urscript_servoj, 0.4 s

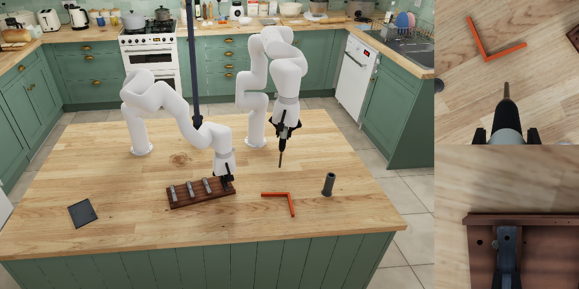R joints 24 36 31 103 -24 48 53, 414 118 59, 0 1 -100, 23 -97 -1, 7. L joints 9 -18 -12 119 -4 79 -29, 446 367 327, 0 0 -100, -45 -89 0, 34. Camera 1444 44 1028, -80 4 -60, 7 100 -3
servoj([0.4259, 0.6221, 0.5434, 1.7924, -0.4125, 0.8408, 0.9288]) # right
rq_move(235) # right
servoj([0.1517, -0.3180, -0.2090, 2.0724, -0.0647, 1.3805, -0.4980]) # left
rq_move(157) # left

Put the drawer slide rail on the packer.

rq_move(198) # right
servoj([0.1518, -0.3180, -0.2089, 2.0698, -0.0647, 1.3830, -0.4980]) # left
rq_move(255) # left
